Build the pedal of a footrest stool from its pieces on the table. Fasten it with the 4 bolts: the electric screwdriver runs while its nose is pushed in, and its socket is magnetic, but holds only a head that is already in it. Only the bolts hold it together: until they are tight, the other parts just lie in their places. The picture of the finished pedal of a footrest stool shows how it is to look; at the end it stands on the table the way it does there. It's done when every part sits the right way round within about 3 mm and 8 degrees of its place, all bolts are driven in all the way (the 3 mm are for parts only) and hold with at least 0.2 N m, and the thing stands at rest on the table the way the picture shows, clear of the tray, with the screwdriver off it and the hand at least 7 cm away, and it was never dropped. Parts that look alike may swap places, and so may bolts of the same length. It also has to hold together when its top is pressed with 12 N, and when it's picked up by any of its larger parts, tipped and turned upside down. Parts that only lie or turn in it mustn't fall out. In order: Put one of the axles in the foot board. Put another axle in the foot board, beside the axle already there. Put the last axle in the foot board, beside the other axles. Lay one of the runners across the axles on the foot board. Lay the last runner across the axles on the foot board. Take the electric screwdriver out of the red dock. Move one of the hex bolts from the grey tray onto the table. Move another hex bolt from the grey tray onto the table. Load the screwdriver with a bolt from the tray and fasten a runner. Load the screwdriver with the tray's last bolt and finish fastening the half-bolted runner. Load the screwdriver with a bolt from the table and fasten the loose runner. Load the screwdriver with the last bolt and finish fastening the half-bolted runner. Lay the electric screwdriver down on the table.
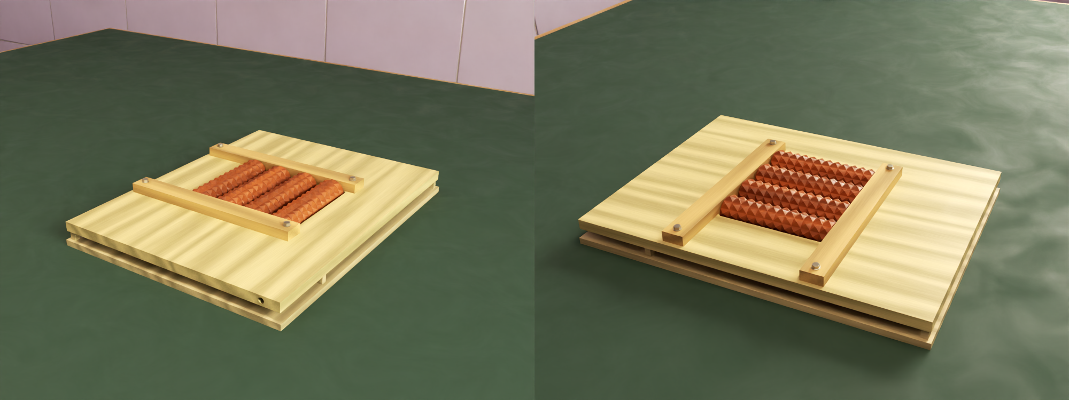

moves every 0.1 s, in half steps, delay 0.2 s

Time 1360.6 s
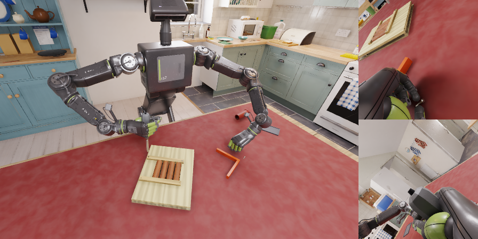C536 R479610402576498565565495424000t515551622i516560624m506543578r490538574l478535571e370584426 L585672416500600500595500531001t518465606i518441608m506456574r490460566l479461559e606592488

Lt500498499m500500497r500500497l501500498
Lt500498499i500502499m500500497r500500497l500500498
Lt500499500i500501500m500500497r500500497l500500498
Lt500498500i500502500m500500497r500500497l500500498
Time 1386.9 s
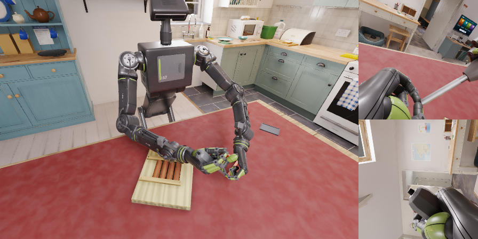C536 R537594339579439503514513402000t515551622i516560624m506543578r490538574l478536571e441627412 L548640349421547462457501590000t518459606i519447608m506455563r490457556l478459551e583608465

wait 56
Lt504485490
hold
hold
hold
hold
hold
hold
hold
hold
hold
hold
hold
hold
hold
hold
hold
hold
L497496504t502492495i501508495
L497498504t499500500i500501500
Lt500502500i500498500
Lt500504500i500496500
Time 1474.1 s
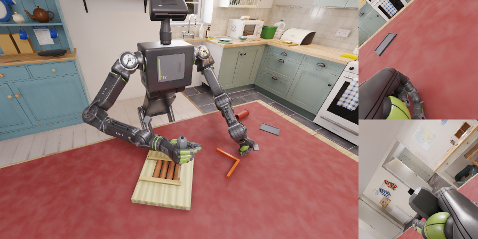C536 R520610360598496520519492402000t515551622i516561624m506543578r490538574l478536571e404617412 L595672409500600500414500448000t518460605i519446607m507456568r490459560l479460555e570626472

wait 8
L502500500500500500500
L502500500500496500500t500499500
L502500500502496500500t500502500i500498500
Lt500504500i499496500
L500494500e493504496
L500484500e478510496
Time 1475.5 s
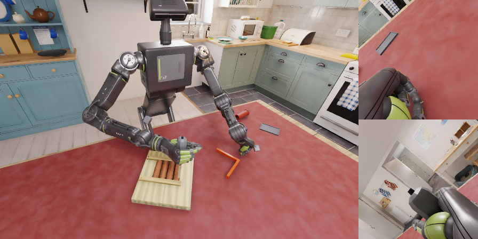C536 R520610360598496520519492402000t515551622i516561624m506543578r490538574l478536571e404617412 L595672408500600502416501446000t518461605i519446606m507456568r490459560l479460555e569626471

L500474498i500498501m500500502r500500501l500500501e459516492
L502468500498500500500t500501501r500501503l500500502e445516487
L499472504m500501503l500500503e453512489
L499480504t500501501i500499500m499500504r500501503l500500502e469504490
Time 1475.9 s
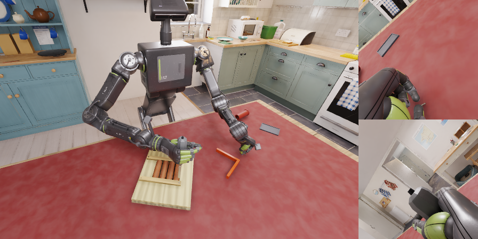C536 R520610360598496520519492402000t515551622i516561624m506543578r490538574l478536571e404617412 L595669408500600501416500446000t518464605i519442607m507456569r490459561l479460555e565628470

L502488502l500500502
L502494502r500500502
hold
Lm500500501r500500502l500501501
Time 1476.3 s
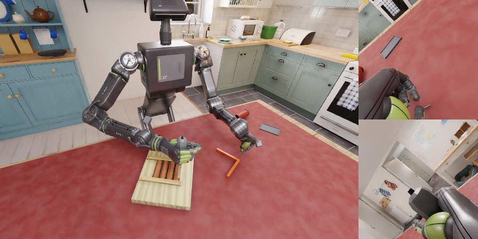C536 R520610360598496520519492402000t515551622i516561624m506543578r490538574l478536571e404617412 L595665408500600501416500446001t517465606i519441607m506457573r490460564l478460558e557630468

hold
Ll501501501
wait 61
L500494502e491500494
L500482502500502500500e480500490
L500470502500504500500e476500489
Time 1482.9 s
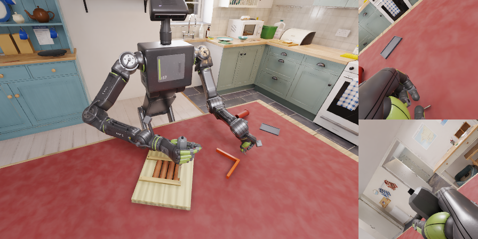C536 R520610360598496520519492402000t515551622i516561624m506543578r490538574l478536571e404617412 L595665408500600501416501446001t517465606i519441607m506457574r490460566l479461560e558630468

L500466502498512498500
L500472502499520496500
L502482502499526496500
L502492500497532495500
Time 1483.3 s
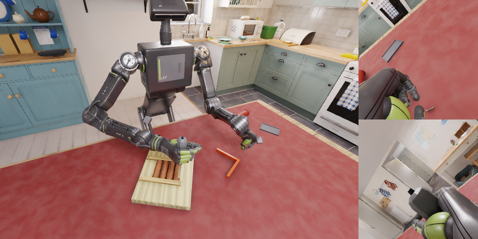C536 R520610360598496520519492402000t515551622i516561624m506543578r490538574l478536571e404617412 L595660408501600500413501450001t517465606i519441607m506457574r490460566l479461560e554631468

L500498500497536495500
L498498500497536495500
L500498500495536493500
L500498500495536493500
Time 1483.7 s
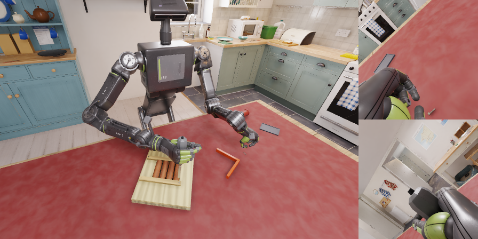C536 R520610360598496520519492402000t515551622i516561624m506543578r490538574l478536571e404617412 L595658407504600498404503472001t517465606i519441607m506457574r490460566l479461560e556634473

L502498502497536495500
L502500500497534495500
L502500500495534495500
L502498502495536495500e533506541
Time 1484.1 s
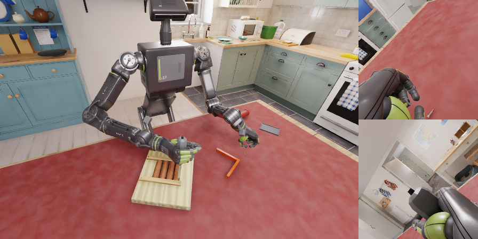C536 R520610360598496520519492402000t515551622i516561624m506543578r490538574l478536571e404617412 L595658407508600494400508499001t517465606i519441607m506457574r490460566l479461560e559638482

L500498502497536495500
L500498500497536495500
L500498500495536495500
L500500500495534495500
